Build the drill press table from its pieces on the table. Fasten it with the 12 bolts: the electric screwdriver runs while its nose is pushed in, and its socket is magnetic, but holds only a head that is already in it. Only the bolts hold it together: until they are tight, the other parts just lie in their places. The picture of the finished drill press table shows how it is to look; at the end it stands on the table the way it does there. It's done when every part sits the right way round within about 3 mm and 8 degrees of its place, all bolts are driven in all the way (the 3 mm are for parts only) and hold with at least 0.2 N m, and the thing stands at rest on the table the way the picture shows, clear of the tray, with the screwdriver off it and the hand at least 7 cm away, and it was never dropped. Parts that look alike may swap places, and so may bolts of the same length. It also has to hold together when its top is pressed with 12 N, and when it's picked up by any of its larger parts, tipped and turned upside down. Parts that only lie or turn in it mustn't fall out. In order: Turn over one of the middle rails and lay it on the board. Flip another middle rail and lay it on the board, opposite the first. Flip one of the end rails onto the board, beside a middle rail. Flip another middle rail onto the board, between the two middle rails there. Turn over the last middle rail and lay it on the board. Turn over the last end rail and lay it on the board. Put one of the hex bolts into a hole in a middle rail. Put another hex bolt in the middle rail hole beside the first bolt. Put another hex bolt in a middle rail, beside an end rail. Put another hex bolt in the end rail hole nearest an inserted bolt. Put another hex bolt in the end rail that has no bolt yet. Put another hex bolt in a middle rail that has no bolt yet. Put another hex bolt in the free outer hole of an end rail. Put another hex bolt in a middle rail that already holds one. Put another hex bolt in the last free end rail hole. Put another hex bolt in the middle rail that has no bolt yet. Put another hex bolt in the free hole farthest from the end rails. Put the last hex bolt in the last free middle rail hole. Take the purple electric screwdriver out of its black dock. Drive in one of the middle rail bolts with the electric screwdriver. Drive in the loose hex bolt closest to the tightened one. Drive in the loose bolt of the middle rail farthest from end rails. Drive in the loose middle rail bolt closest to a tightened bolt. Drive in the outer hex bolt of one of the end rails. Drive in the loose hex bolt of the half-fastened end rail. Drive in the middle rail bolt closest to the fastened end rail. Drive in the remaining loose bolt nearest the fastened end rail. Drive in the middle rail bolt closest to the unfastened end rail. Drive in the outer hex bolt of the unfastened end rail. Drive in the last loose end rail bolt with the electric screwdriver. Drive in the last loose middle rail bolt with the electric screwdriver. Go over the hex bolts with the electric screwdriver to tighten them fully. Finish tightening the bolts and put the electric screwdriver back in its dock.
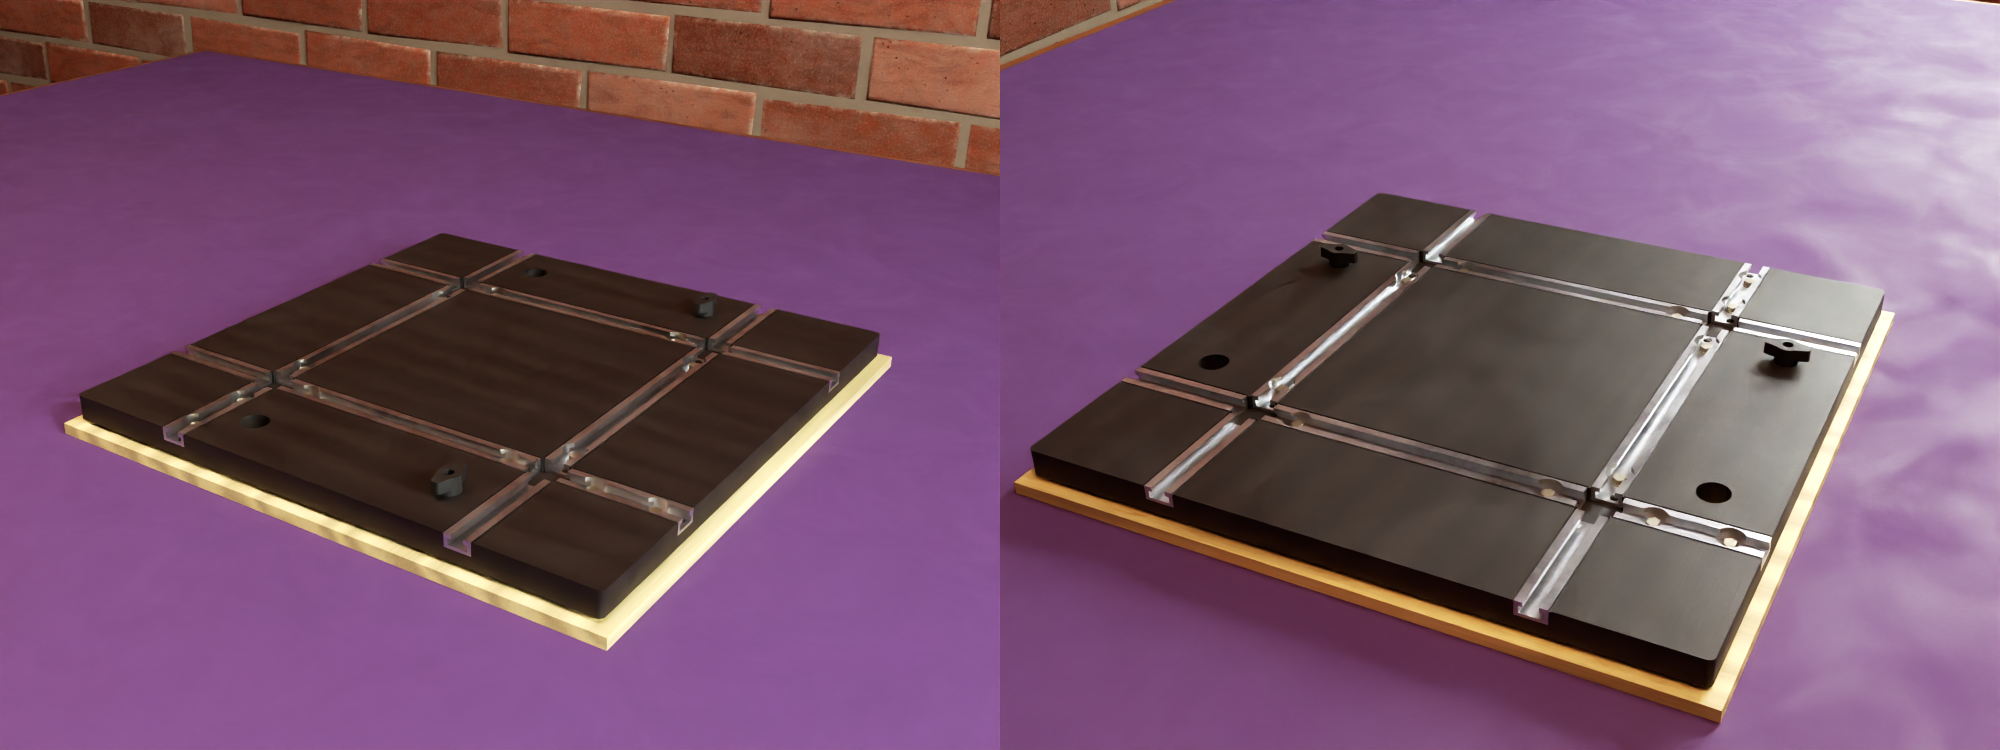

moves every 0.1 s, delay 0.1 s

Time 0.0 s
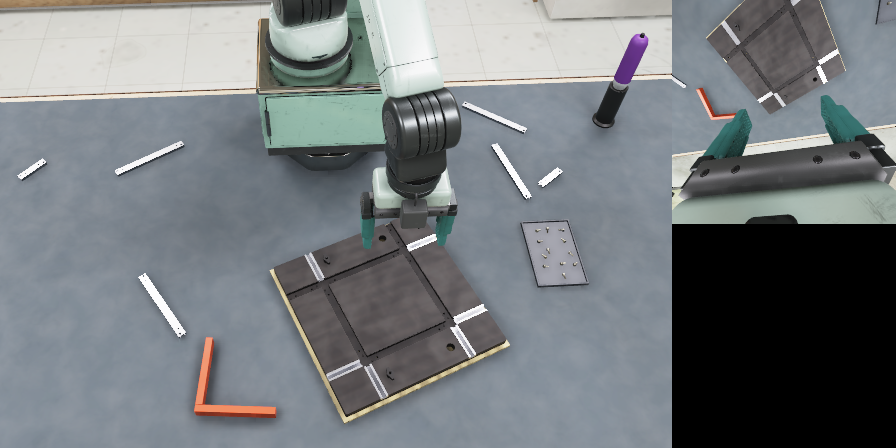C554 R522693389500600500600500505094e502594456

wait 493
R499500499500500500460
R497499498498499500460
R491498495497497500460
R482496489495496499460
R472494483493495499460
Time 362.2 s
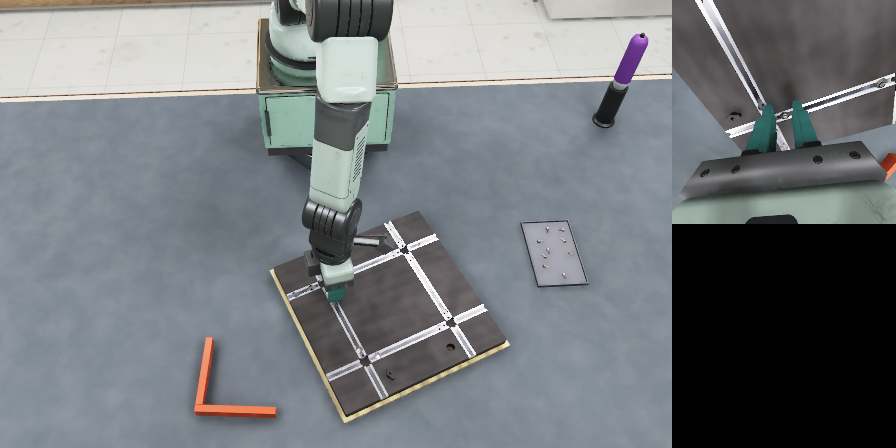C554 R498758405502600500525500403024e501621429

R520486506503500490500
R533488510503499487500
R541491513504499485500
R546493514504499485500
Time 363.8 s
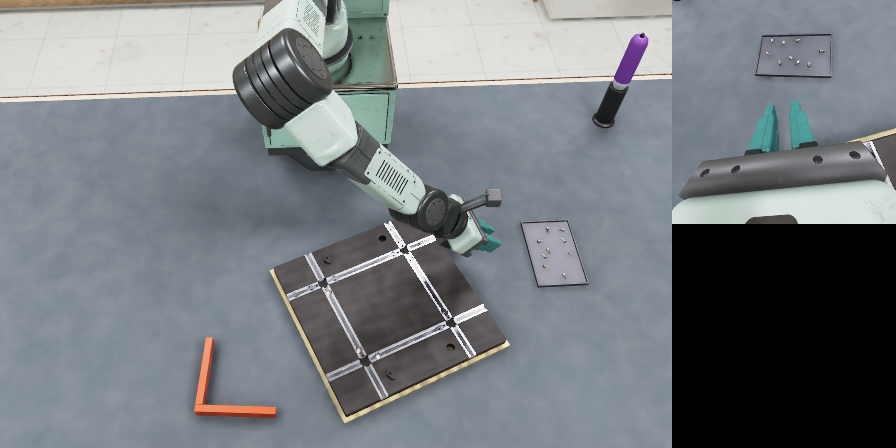C554 R576750429570568522530500404019e481649415

R545503514504499486500
R541505513504499486500
R536508512504500486500
R525511508504500488500
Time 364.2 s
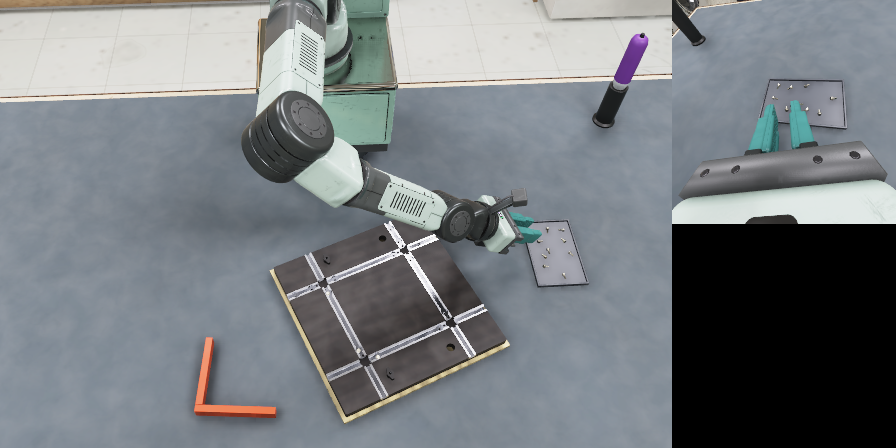C554 R594752434582551527531500405019e482672413

R516513504503500490500
R507512502
R502510501
R500505500
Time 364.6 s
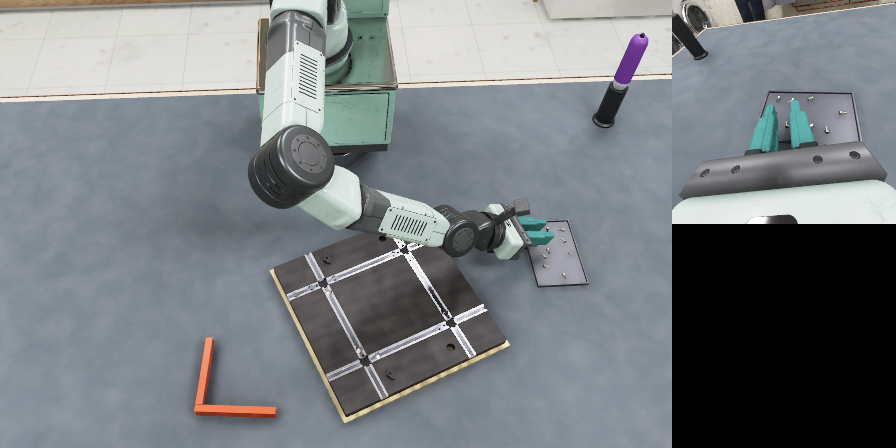C554 R598757436586542528531500405019e482684414

hold
hold
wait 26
R500501500500500499490
R500502500
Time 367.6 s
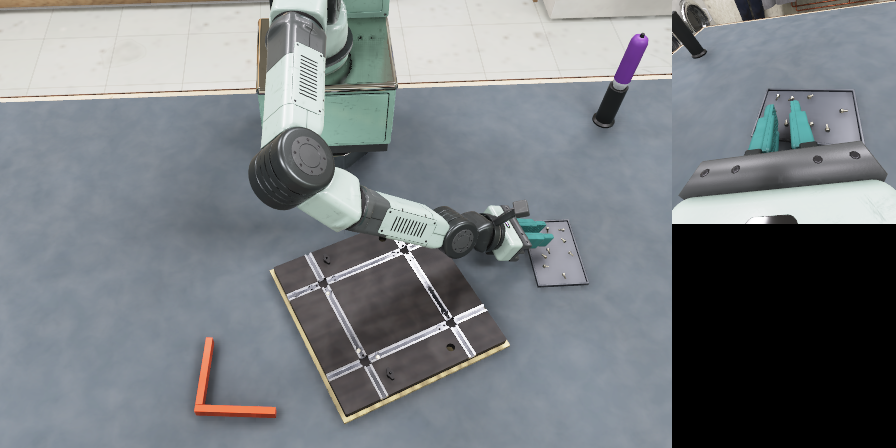C554 R598758436586542528531500405017e482685414

R500503500
R500504501
R500506501
R499506500
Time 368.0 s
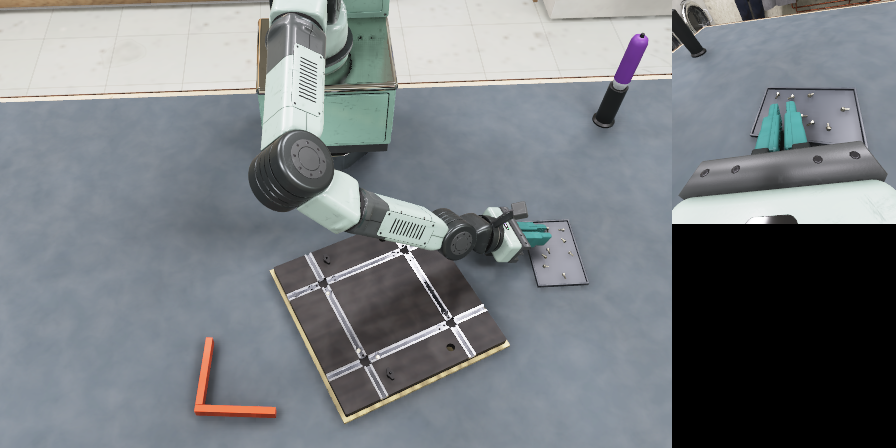C554 R598760436586542528531500405009e482687414

R499504499e500503501
R499503499
hold
R500501500
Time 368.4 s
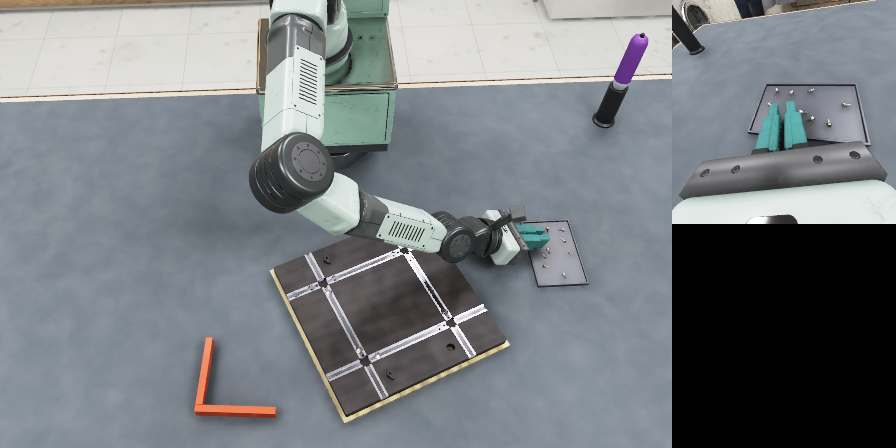C554 R598761436586542528531500405009e482688415

R500501500
hold
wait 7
R500500500500499500503
R500500500500499500503
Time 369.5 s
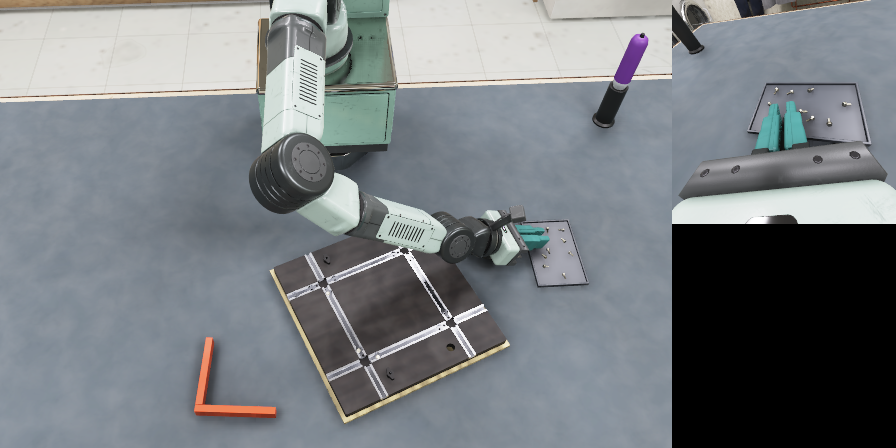C554 R598761436586542528531500405009e482687414

R500500500500500500495
hold
hold
hold
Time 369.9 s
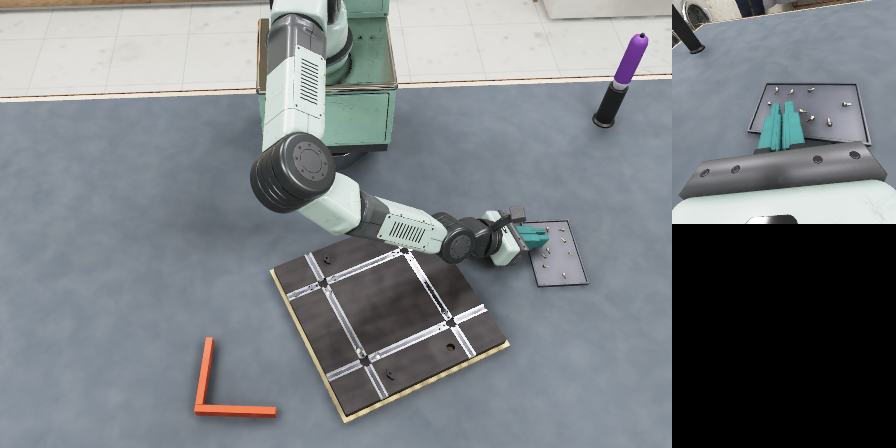C554 R598761436586542528531500405005e482687414

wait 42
R500497500
R500492500500500501500
R496486498499501503500
R489483497498503507500
R478482495497505510500
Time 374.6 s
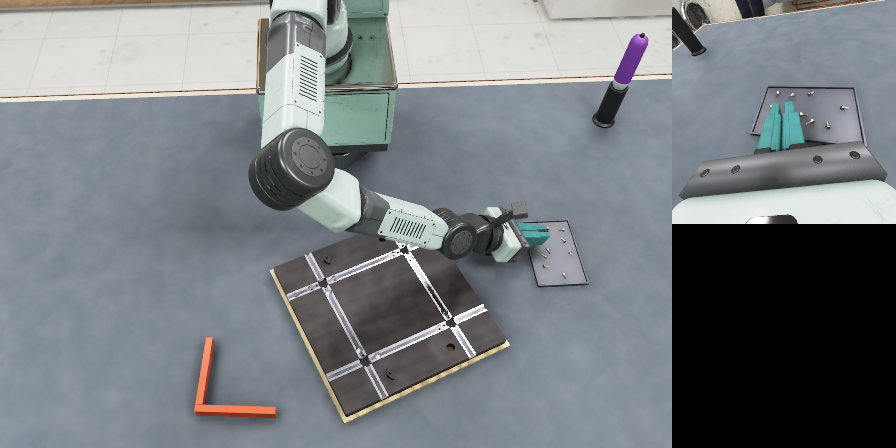C554 R596757435585545527530500405005e480681414

R468485492497506513500
R460489489497506514500
R456492488497506514500
R453495488497506513500
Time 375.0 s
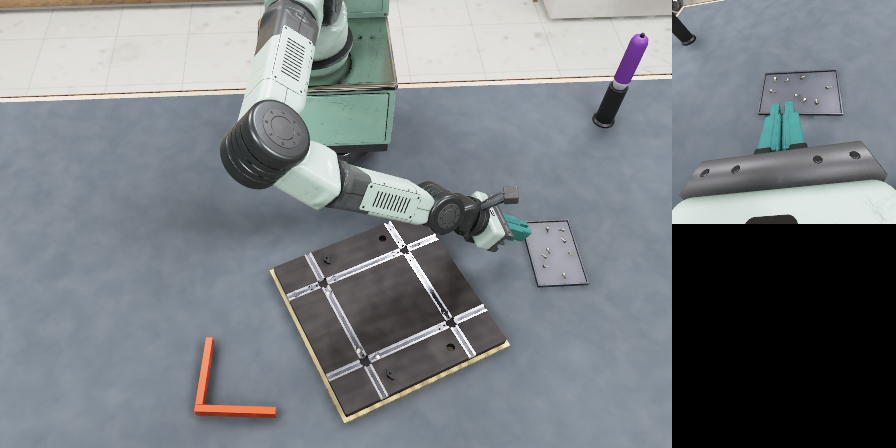C554 R581751431577562517521500402005e469664414

R452497488498506513500
R452497487499506513500
R451497486499506513500
R452497487499505512500
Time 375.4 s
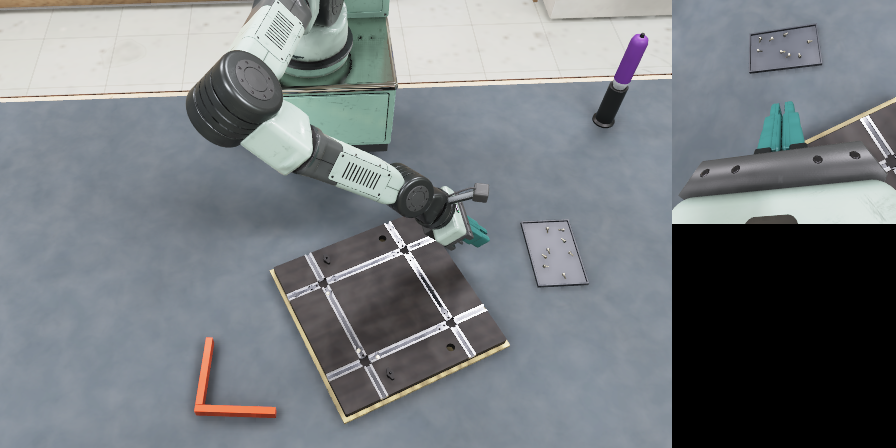C554 R560749426565576508512500401005e463645419

R452498488499505512500
R452498487499505512500
R452499486500505512500
R451500487500505512500
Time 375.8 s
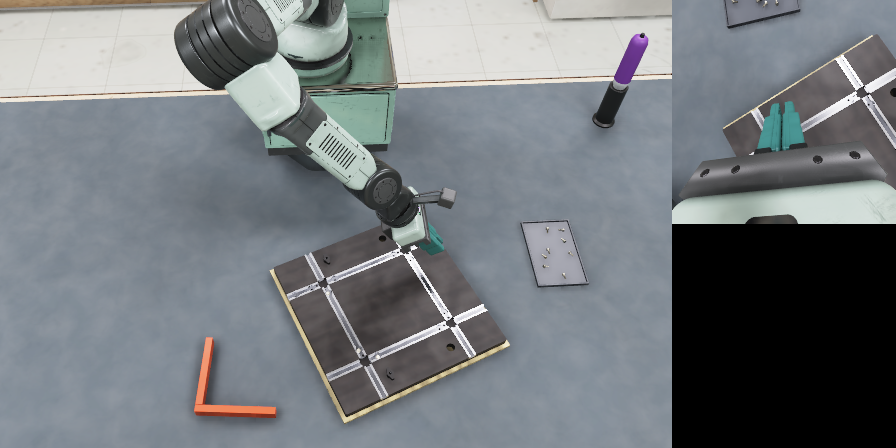C554 R539748420550586502504500400005e467626426

R451501487500505512500
R450501487500506513500
R450502487500506514500
R452503488501506514500
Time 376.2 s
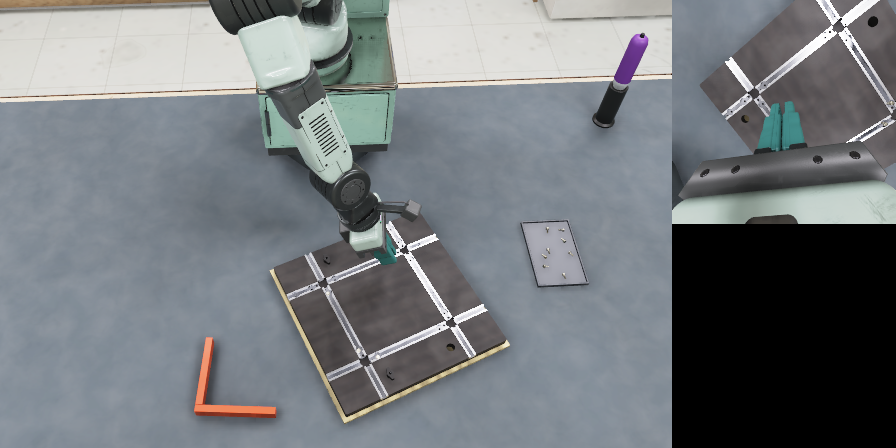C554 R517748414534594498495500400005e478615432

R453503487502506514500
R458506488502506514500
R462509490502506514500
R470512492502505513500
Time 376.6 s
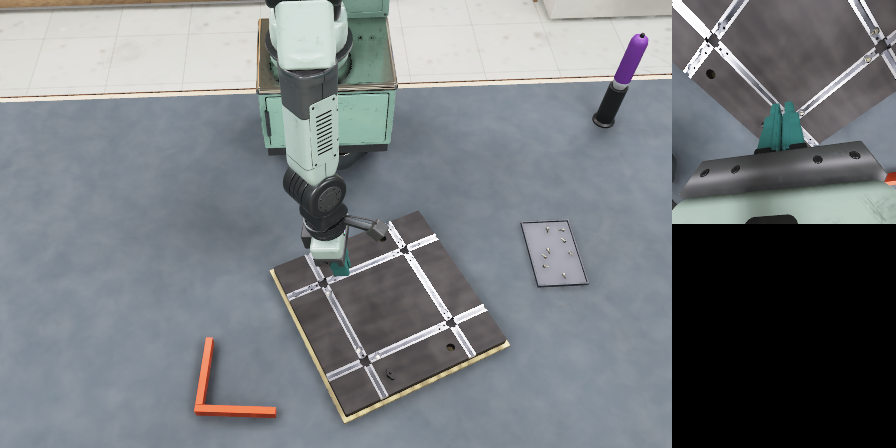C554 R497750409514599498486500401005e494614432

R481514494501504511500
R490514496501503507500
R497512499
R500508500
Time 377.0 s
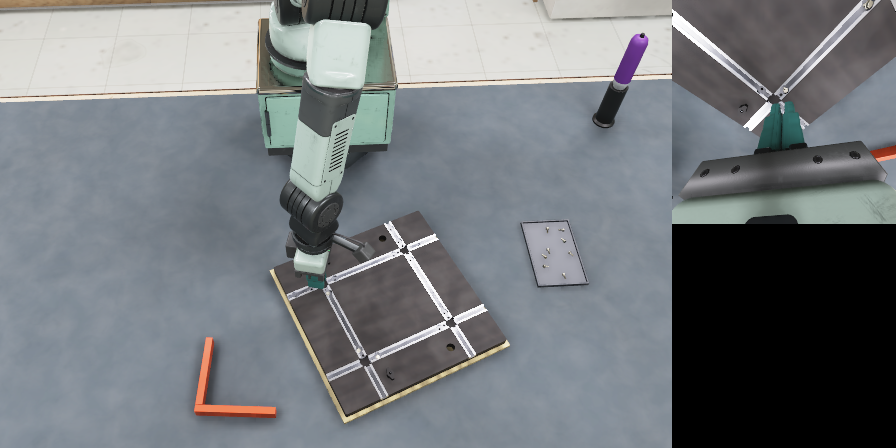C554 R489756407500600500480500402005e502620429

hold
hold
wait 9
R500501500
R500502500
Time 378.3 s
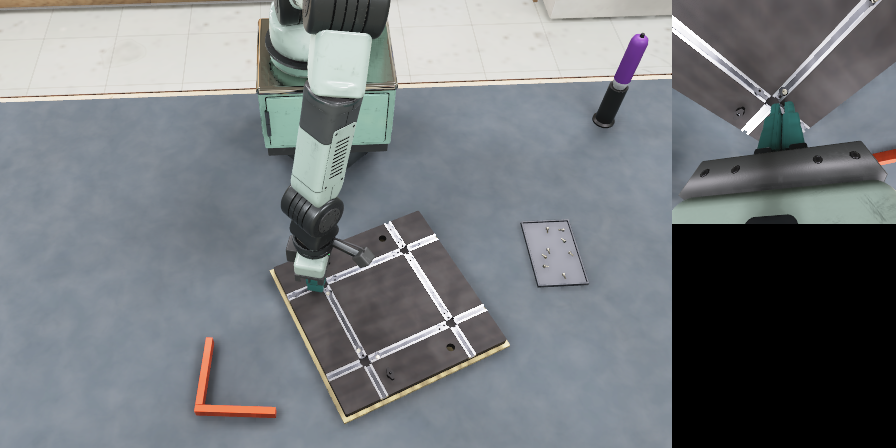C554 R490757407500600500480500402005e501621429

R500502500
R500503500
R501503500
R501503500
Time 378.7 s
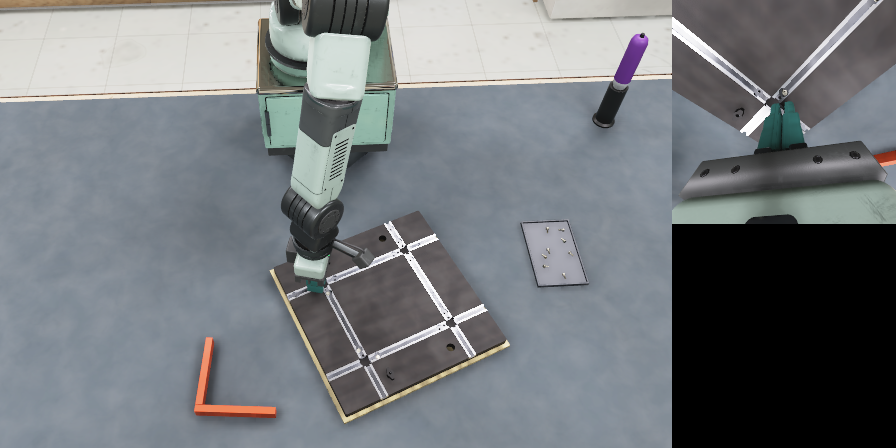C554 R490758407500600500480500402005e501622428

R500502500
R500502500
R500502500
hold
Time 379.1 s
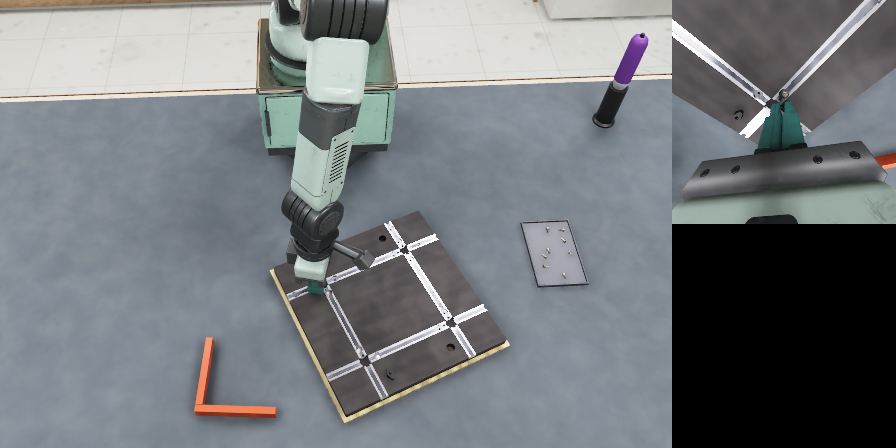C554 R490759407501600500480500402005e500622428

R500501500
hold
hold
hold
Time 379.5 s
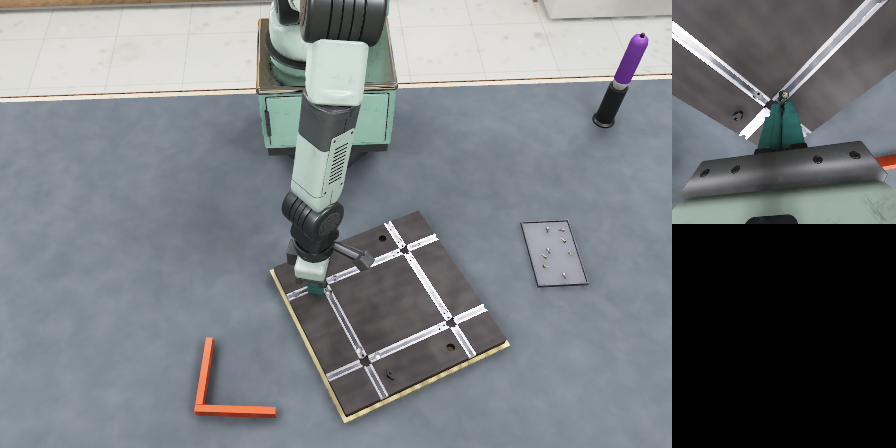C554 R490760407500600500480500402005e500622427

hold
hold
hold
hold
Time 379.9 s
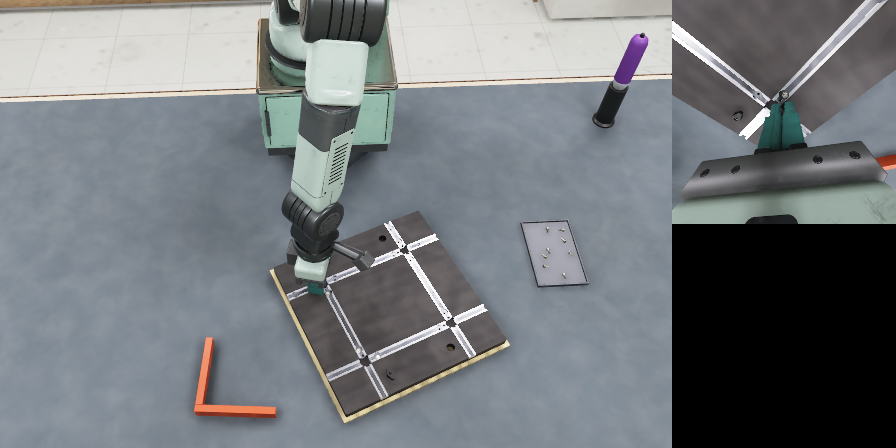C554 R490760407500600500480500402005e500622427

R500500500500500500516
hold
hold
hold
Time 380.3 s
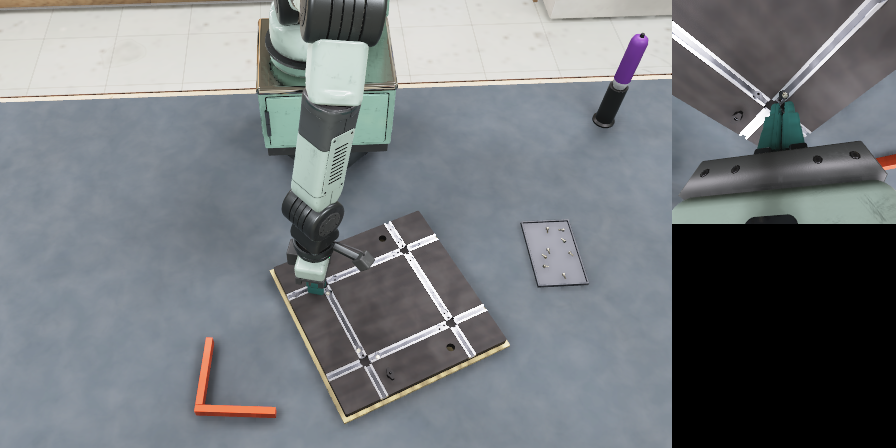C554 R490760407500600500480500402016e500622427

hold
hold
hold
hold
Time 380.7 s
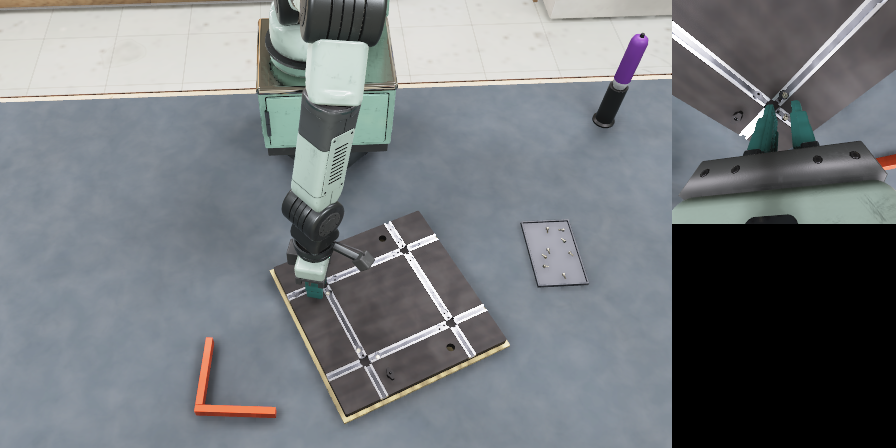C554 R490760407500600500480500402021e500622427

hold
hold
hold
hold
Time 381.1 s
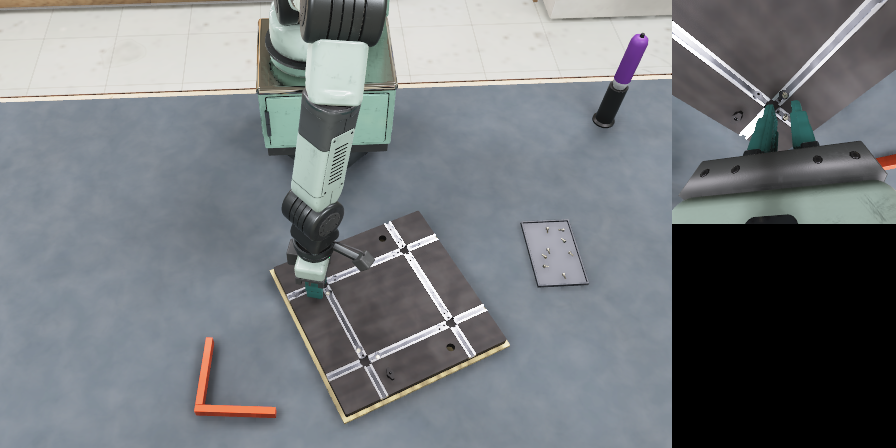C554 R490760407500600500480500402021e500622427

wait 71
R500499500500500500503
R500495500
R501489500500501500500
R506478500500503499495
R513471502499505498500
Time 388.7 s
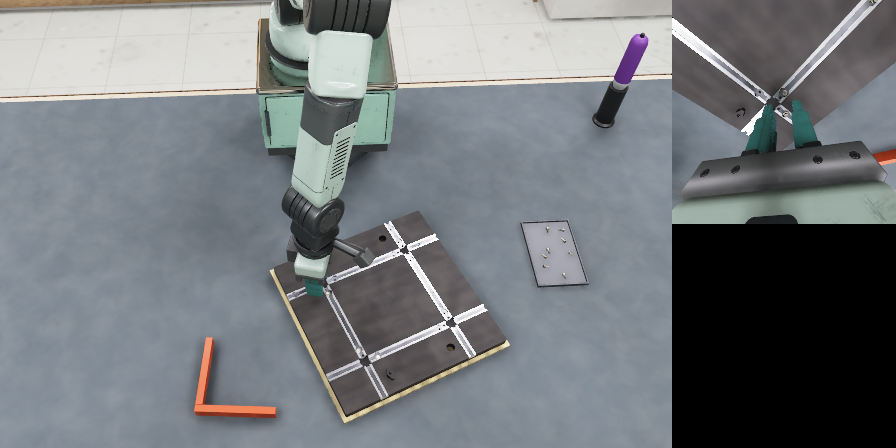C554 R491754407501600500478500402024e503618431

R526469505499508497500
R537472508499510496500
R545479509499511495500
R548487510499511495500
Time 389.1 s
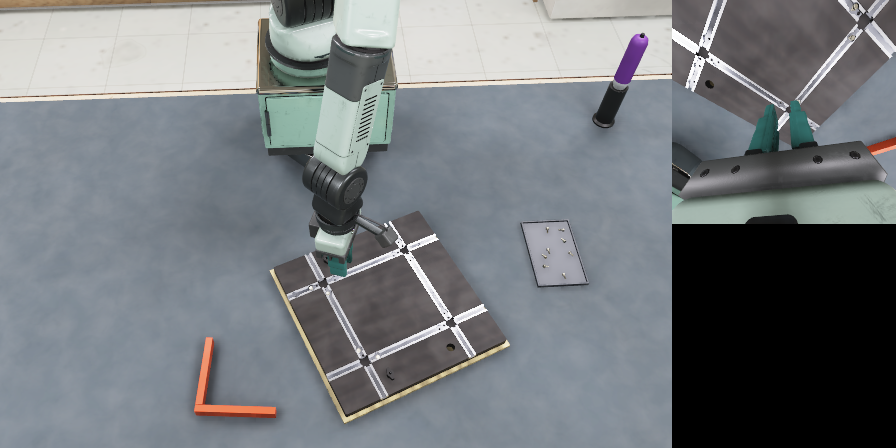C554 R506742410507600497464500407019e511608442

R550490511498511496500
R550492511498510496500
R553495511498509496500
R554497511498509497500
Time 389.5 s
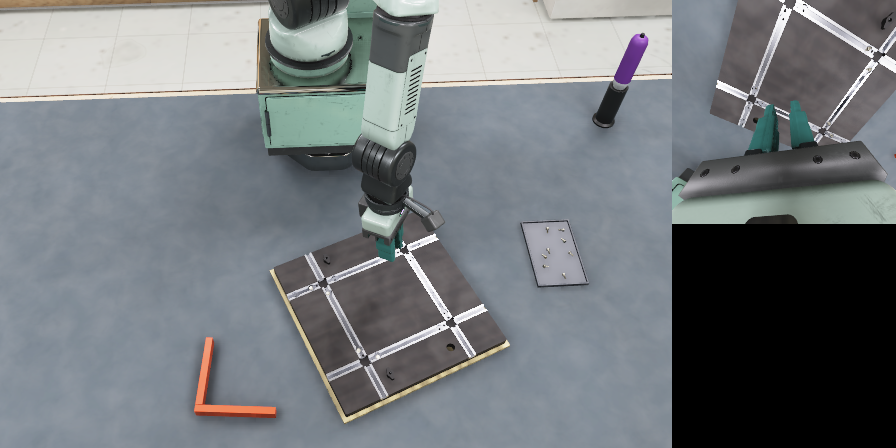C554 R528739415512599493450500413019e521605450

R554498510498509497500
R554499510498509496500
R553500510498509496500
R551500510498509497500
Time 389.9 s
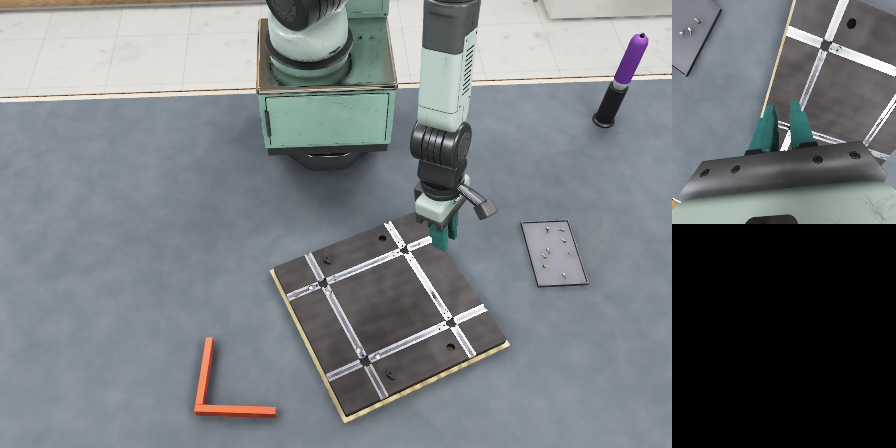C554 R552738419515598488438500421019e534606459

R551500510497509497500
R551501510497509497500
R550502511497509497500
R550503512497509497500
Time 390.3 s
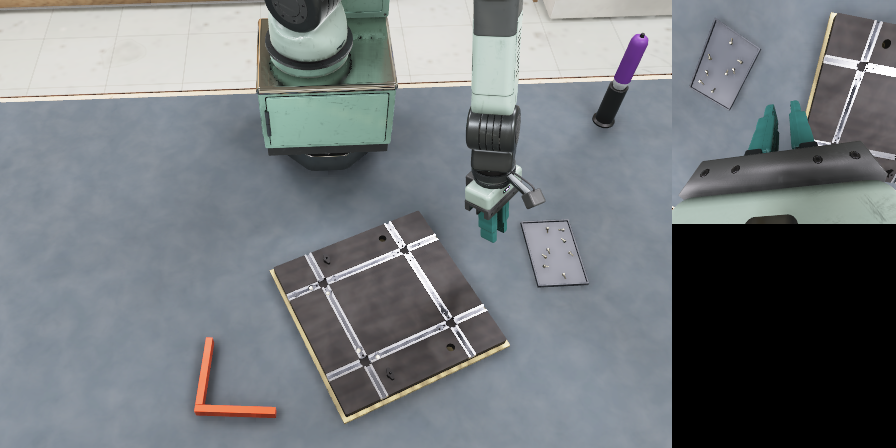C554 R574739424517597482428500430019e548611472

R548505510497509497500
R549507510497510497500
R549511510496511497500
R548516510496511497500
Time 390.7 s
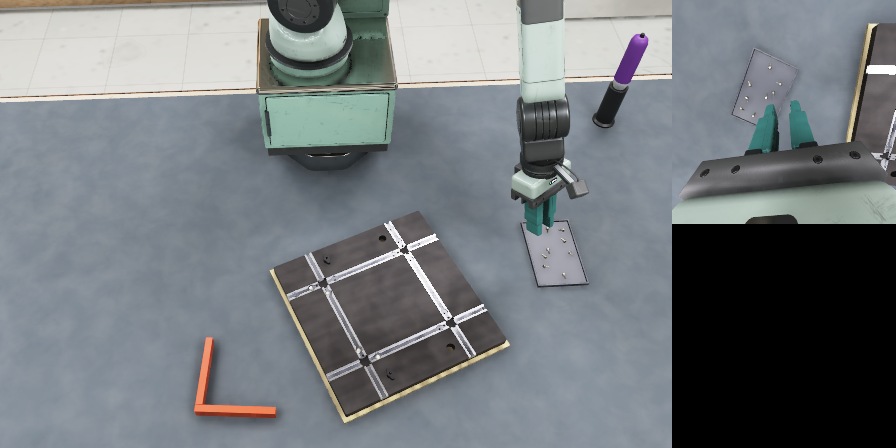C554 R595742429518595475418500442019e563622489

R543523509496511497500
R535528508496509498500
R522530506497507498500e518543523
R509526502498505498500
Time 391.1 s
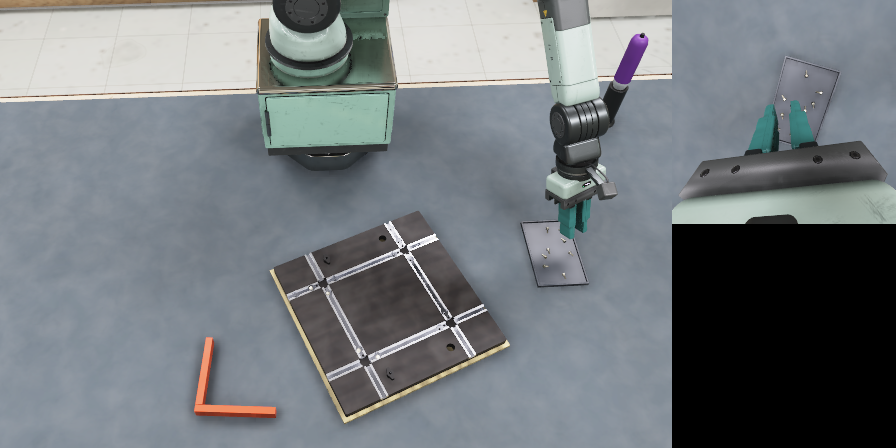C554 R611754432517593468411500454019e573642503

R502519500
R500511500
R499505500
hold
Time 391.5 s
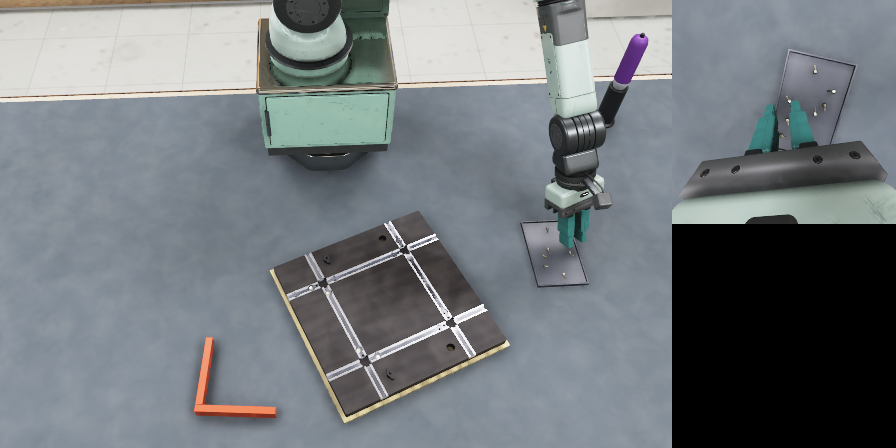C554 R611760432517593466410500456019e575646502

hold
R500500500
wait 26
R500500500500500500490
R499502500
R499504500
R499505500
